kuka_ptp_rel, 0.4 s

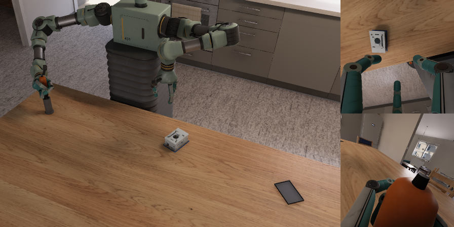R joints 58 69 -95 96 40 44 105, 549 -280 169, 70 71 3, 71 -69 -15, 1, tips 0 0 136, -16 -17 78, 1 -1 85. L joints 127 61 -126 127 -106 93 -45, 380 304 229, 0 0 -100, 24 -97 0, 80, tips 0 48 147, 41 -24 146, -41 -24 146. Torso joints 350. Base. Camera 1621 788 1158, -74 -27 -61, -38 93 4

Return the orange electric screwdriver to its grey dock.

R: PTP_REL {A1 -0.92, A2 -0.74, A3 -0.04, A4 -1.30, A5 -0.51, A6 1.19, A7 -0.55}
R: GRIP(2.6)
L: GRIP(80.0)
